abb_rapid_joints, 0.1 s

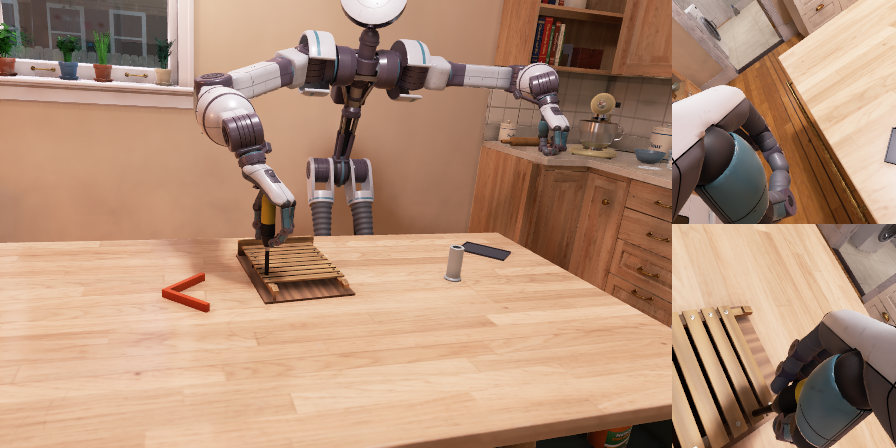R joints 89 53 -72 63 92 -57 -39, 855 -483 136, -5 -14 -99, 76 64 -13, 21, tips 15 38 152, 33 77 153, 10 82 154. L joints 90 91 -70 121 69 -57 36, 597 482 305, 0 0 -100, -100 0 0, 0, tips 24 -50 133, 28 -64 135, 9 -54 88. Torso joints 490. Base. Camera 2050 -702 539, -91 30 -29, 29 96 8
T_ROB_R: MoveAbsJ [89.4,52.7,-72.1,62.6,92.3,-57.2,-38.5], vmax, fine, tool0;
T_ROB_R: g_MoveTo 20.6;
T_ROB_R: Set_thumb [15.2,38.4,152.0];
T_ROB_R: Set_index [33.4,76.6,153.4];
T_ROB_R: Set_middle [9.8,82.2,153.6];
T_ROB_L: MoveAbsJ [90.1,91.3,-70.1,120.9,68.7,-56.8,36.2], vmax, fine, tool0;
T_ROB_L: g_MoveTo 0.0;
T_ROB_L: Set_thumb [24.3,-49.6,133.1];
T_ROB_L: Set_index [28.0,-64.0,134.8];
T_ROB_L: Set_middle [9.0,-54.4,88.2];
Set_torso [489.6];
Set_base [0.0,0.0,0.0];

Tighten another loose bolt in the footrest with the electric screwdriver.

T_ROB_R: MoveAbsJ [89.3,52.6,-72.1,62.3,92.3,-56.9,-38.4], vmax, fine, tool0;
T_ROB_R: g_MoveTo 5.9;
T_ROB_R: Set_thumb [24.2,61.4,145.0];
T_ROB_R: Set_index [32.4,73.1,152.7];
T_ROB_R: Set_middle [8.8,68.1,148.7];
T_ROB_L: MoveAbsJ [90.1,91.2,-70.0,120.9,68.7,-56.9,36.2], vmax, fine, tool0;
T_ROB_L: Set_thumb [24.5,-50.5,132.7];
T_ROB_L: Set_index [28.0,-63.8,134.0];
T_ROB_L: Set_middle [9.0,-54.4,88.3];
